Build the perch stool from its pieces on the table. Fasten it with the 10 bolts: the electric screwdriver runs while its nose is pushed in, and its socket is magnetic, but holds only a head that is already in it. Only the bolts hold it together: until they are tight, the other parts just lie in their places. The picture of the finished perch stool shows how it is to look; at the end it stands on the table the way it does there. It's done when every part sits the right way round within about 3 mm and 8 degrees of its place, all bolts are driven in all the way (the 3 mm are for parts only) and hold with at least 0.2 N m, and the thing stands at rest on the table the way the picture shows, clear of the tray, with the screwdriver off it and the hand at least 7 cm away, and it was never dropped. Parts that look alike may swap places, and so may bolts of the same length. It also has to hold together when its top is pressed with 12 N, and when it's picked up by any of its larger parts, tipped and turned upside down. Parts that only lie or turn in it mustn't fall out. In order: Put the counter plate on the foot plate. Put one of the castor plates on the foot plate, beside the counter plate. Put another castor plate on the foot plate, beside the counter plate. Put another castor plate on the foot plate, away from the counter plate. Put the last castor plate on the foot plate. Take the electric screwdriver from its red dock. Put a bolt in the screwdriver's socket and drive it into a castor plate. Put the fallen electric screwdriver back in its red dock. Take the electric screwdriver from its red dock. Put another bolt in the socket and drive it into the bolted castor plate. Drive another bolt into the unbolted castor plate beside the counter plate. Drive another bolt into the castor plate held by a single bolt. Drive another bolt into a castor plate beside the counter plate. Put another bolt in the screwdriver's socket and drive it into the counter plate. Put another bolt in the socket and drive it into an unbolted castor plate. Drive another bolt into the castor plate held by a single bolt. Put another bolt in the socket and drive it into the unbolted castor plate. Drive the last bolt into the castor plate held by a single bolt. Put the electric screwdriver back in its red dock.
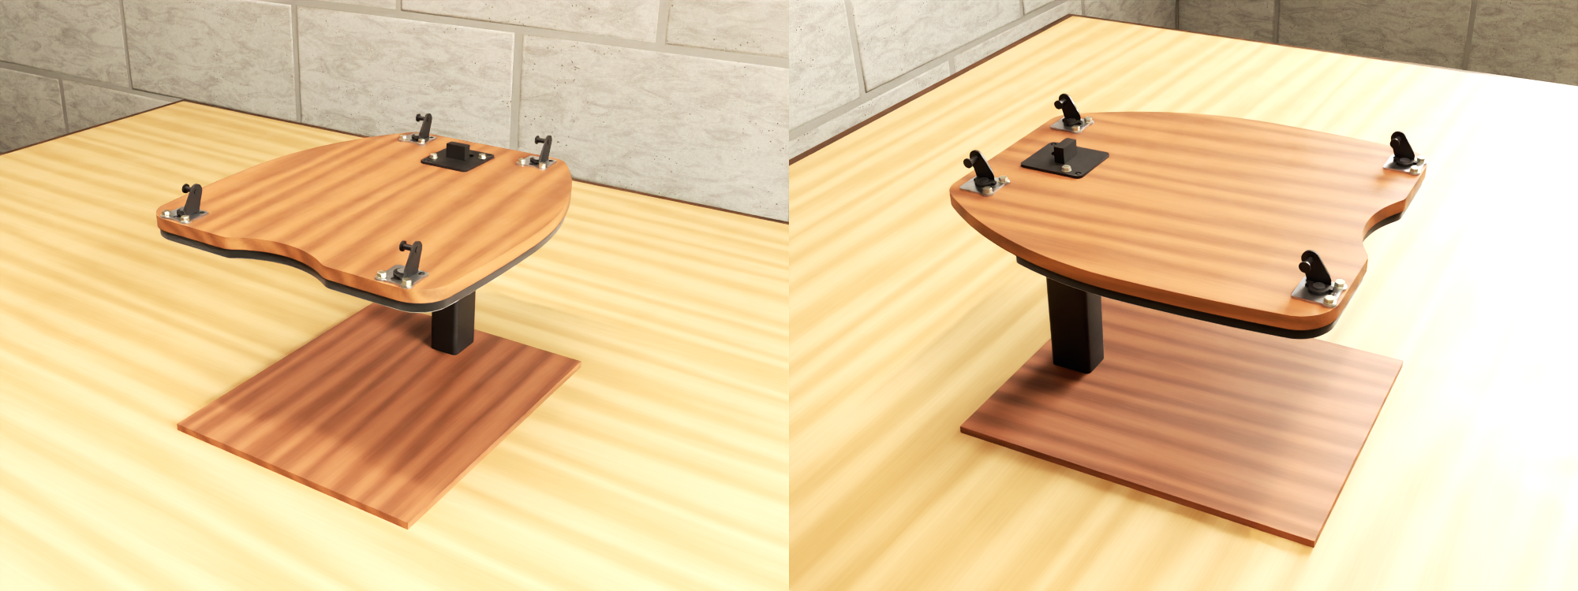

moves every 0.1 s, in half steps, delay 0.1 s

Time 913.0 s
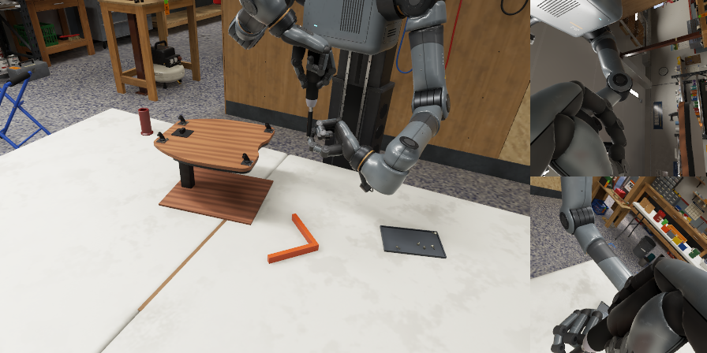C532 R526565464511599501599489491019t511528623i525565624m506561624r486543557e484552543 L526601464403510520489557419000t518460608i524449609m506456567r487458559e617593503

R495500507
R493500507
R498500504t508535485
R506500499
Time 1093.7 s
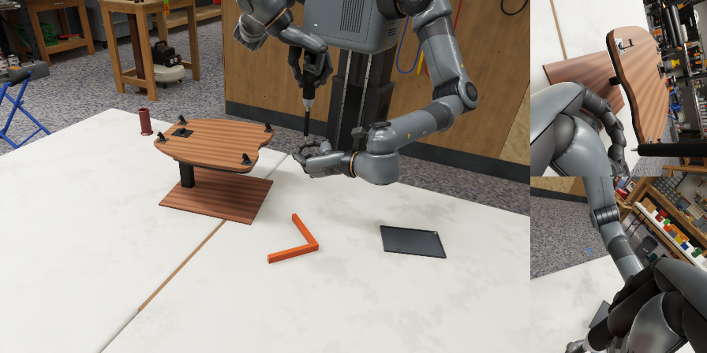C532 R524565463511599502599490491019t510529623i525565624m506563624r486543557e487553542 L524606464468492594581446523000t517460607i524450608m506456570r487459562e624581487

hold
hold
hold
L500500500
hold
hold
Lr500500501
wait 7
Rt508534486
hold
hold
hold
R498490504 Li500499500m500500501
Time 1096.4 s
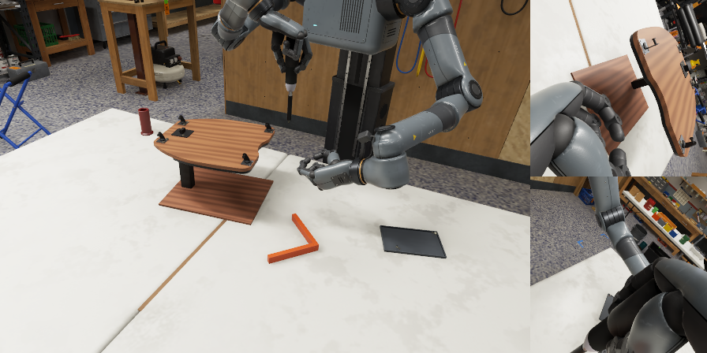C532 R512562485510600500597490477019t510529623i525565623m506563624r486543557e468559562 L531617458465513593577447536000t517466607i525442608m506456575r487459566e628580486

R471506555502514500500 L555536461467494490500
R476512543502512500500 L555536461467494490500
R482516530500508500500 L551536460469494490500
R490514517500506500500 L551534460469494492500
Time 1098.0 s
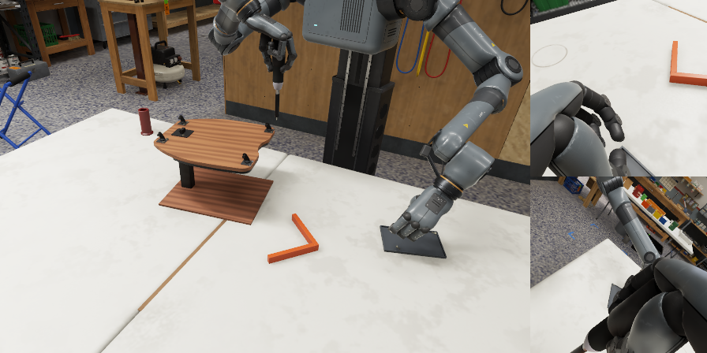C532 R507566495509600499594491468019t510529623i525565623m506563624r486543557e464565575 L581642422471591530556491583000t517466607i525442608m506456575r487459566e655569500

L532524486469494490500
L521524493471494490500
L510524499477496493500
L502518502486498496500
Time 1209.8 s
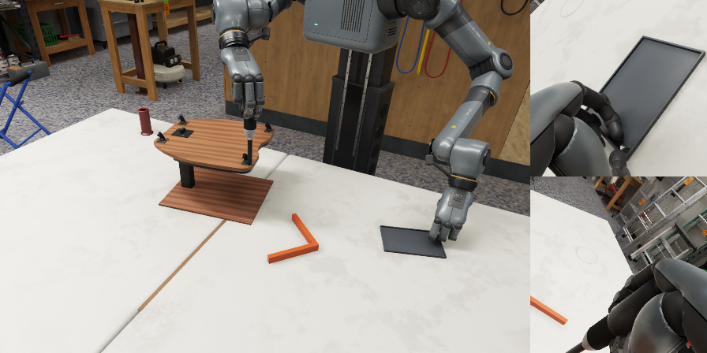C532 R489577444500599490532490406016t508531622i525566624m506562623r486543557e476561555 L612655435506599516546483587002t517467607i525440609m506456575r487460567e661571520

L498506498
L496508498
hold
R497502494500500500500 L499502496t500501501
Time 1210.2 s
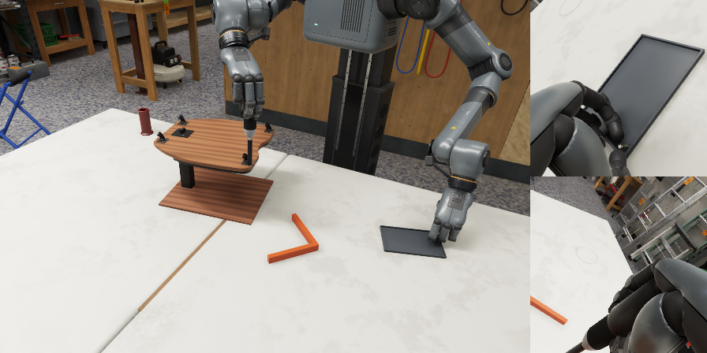C532 R489577444500599490532490406016t508531622i525566624m506562623r486543557e476561555 L611656435506599516546483587002t517467607i525440608m506456575r487460567e661571520

Li500500501
hold
hold
hold
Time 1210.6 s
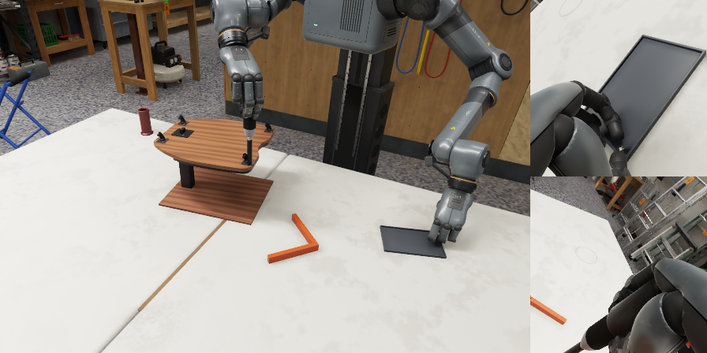C532 R489576443500599490532490406016t507531622i525566624m506562623r486543557e475561555 L611656434507599516546483587003t517468608i525440609m506456575r487460567e661571520

L500504500
hold
hold
Rm500487493 Lt500496500i499504500
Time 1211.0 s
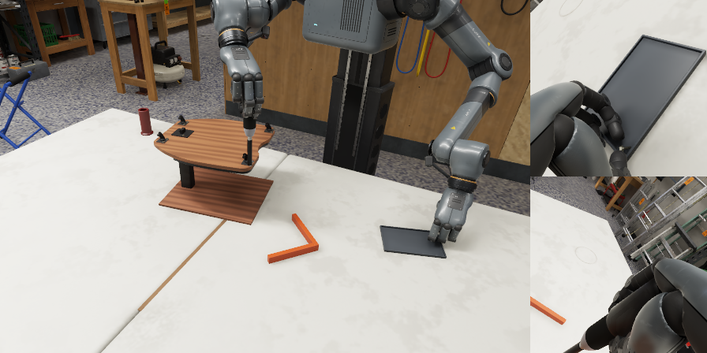C532 R489576444500599490532490406016t509531622i525566624m506561623r486543557e475561555 L611656434507599516546483587003t517468608i525440609m506456575r487460567e661571520

Lt500495500i499505500
Li499505500
Lt500497500i499505500
Ri499485495 Lt500497500i499505499
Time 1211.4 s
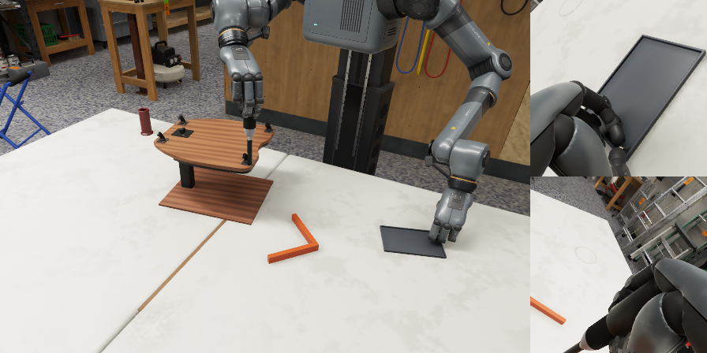C532 R489576444500599490532490406016t509531622i525566624m506561623r486543557e475561555 L611656434507599516546483587000t517463607i525445609m506456575r487460567e661571520

hold
Lt501500499i500502498m500500499
Lt501499499i500503498m500500497r500500497
hold
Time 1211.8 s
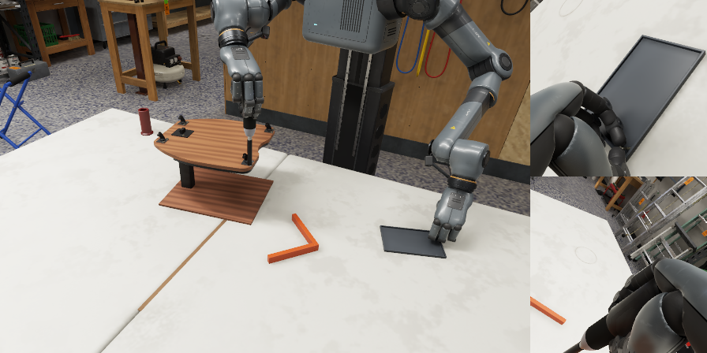C532 R489576444500599490532490406016t509531622i525566624m506561623r486543557e475561555 L611656434507599516546483587000t517463607i524447609m506456575r487460566e661571520

L498502498m500500497r500500497
L493500493m500500497r500500497
L485498490m500500497
L484500486t501497499m500500497r500499498
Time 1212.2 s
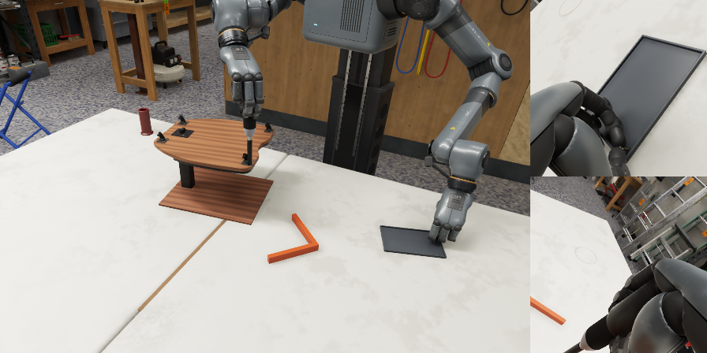C532 R489576443499599490532490406016t508531622i525566624m506561623r486543557e475561555 L610656434507598516546483587000t517464607i524447609m506456571r487459562e660572519

L484500486
L484500486r500499499
L484500486t500497499
L483500488
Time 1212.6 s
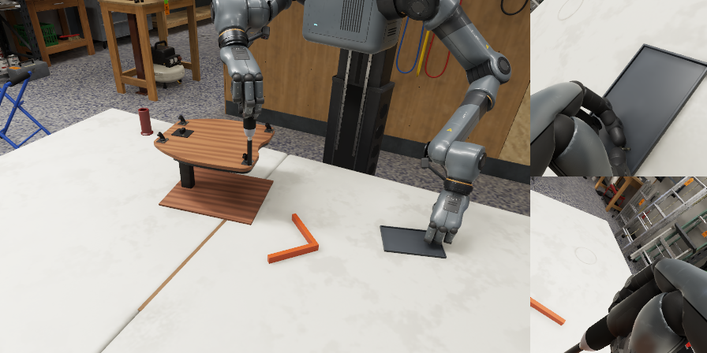C532 R489576443499599489532490406016t507531622i525566624m506562623r486543557e475561555 L607656431507598516546483587000t517464607i524447609m506456568r487458561e658574516

L483500488
L487504490
L491504493
hold
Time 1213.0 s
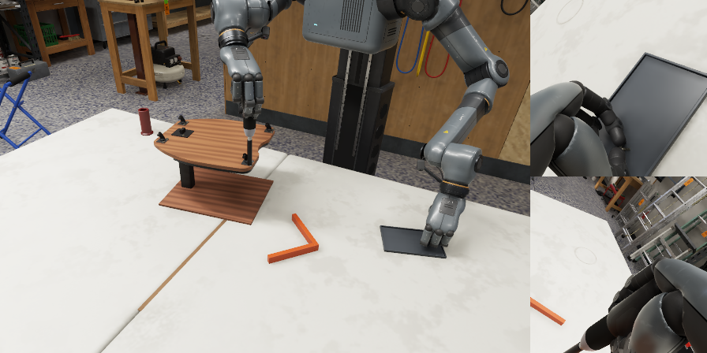C532 R489576443499599489532490406015t507531622i525566624m506561623r486543557e475561555 L603656428507598516546483587000t517464608i524447609m506456568r487458561e656575514

hold
L500502500
hold
hold
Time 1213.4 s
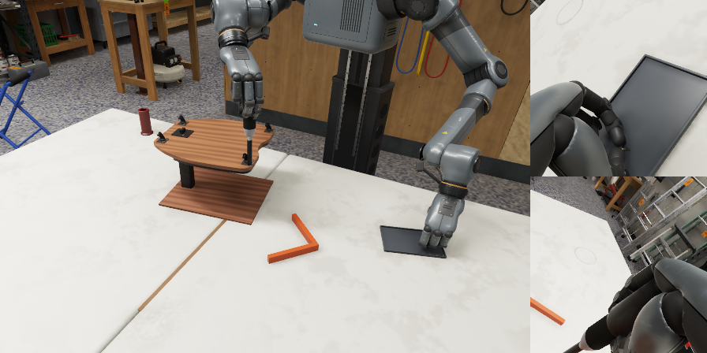C532 R489576443499599489533490406015t507532622i525566624m506561623r486543557e475561555 L603656428507599516546483587000t517464608i524447609m506456568r487458561e656575514

hold
Rm500487494 Lt500499499i500501499
Lt500501500i500499500
hold
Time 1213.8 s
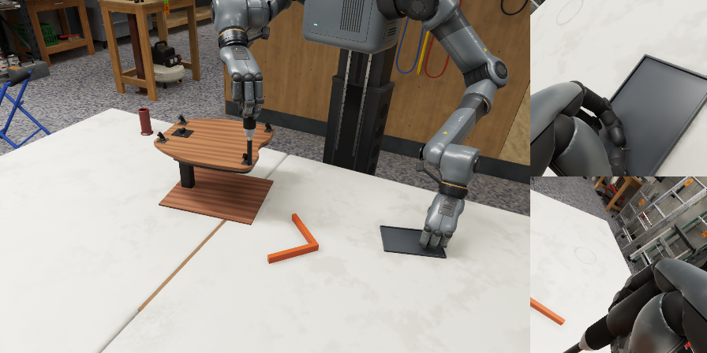C532 R489576443499599489533490406015t507532621i525566624m506561623r486543557e475561555 L603656428507599516546483587000t517464608i524447609m506456568r487458561e656575514

Lt500502500i500498500
Rt514532486 Lt500503500i500497500
Lt500504500i500495500
Li500494501
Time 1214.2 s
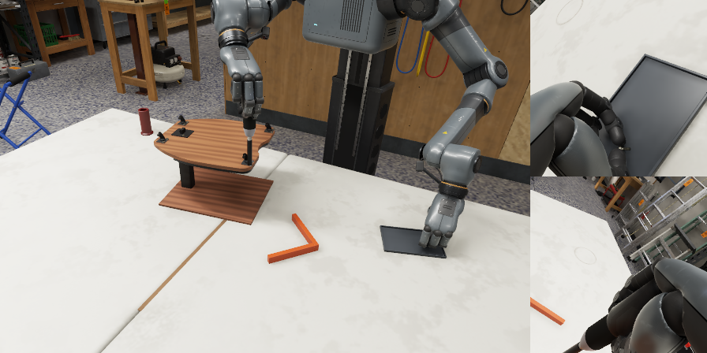C532 R489576443499599489533490406015t507532621i525566624m506561623r486543557e475561555 L603656428507599516546483587000t517466608i525446608m506456568r487458561e656575514

L500502498t500501500i500494501
hold
Rt515532486
hold
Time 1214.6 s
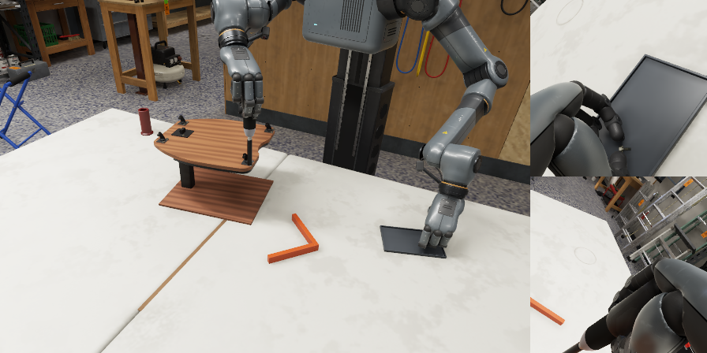C532 R489576443499599489533490406014t507532621i525566624m506561623r486543557e475561555 L603656428506599516546483587003t517468608i525441608m506456568r487458561e656575514

Li500498501
hold
Li500498502
hold
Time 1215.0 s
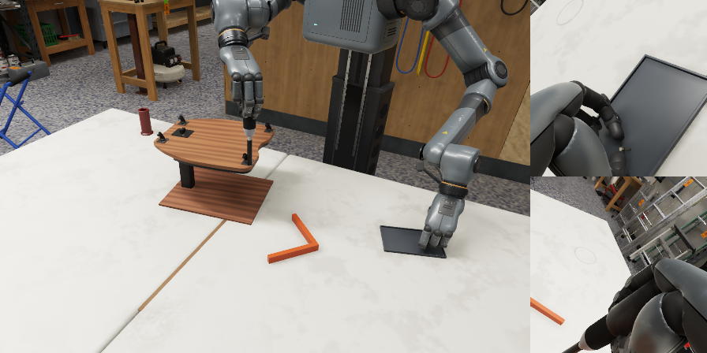C532 R489576443499599489533490406014t507532621i525566624m506561623r486543557e475561555 L603656428506599516546483587003t517468608i525441609m506456568r487458561e656575514

L500500498t501499500i500499501m500500507r500501506
L502490498t501497499i500502499m500500505r500501505
L502480498496502500500t501496499m500500502r500501502
L504476500488504501500i500503498m500500497r500500497
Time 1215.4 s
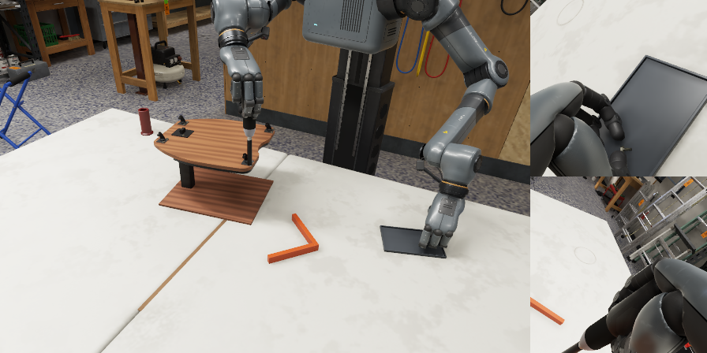C532 R489576443499599489533489406014t506533621i525565624m506561623r486543557e475561555 L604654428507599515546483587001t517467607i525441609m506456573r487459565e657574515

L504478502482504502500r500500497
L504482500480504501500t499501501i500499501m500500503r500500503
L504484499480506501500
L504488499484506502500
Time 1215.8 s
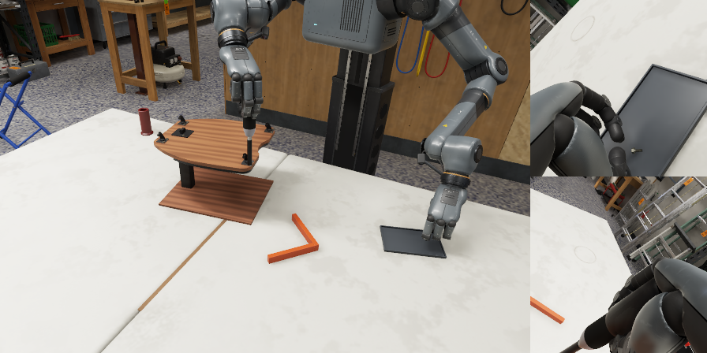C532 R488576444499599489532490406014t509532622i525566624m506560623r486543557e475561555 L604649428506600501549496587000t517465607i525442608m506457572r487460564e659574522

L504492499490504503500
L502494500
L500498500498500500500
hold
